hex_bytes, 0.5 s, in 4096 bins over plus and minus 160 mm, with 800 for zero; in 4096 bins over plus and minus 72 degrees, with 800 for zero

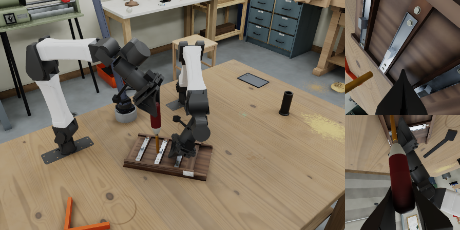R -66 539 790, 69 70 -15, 22 0 98, 35. L -22 751 807, -53 81 -26, 82 56 8, 0. Camera 782, -1 58 82, 100 2 0

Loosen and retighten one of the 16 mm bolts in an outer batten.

80080080080080080099E800800800800800800FFF
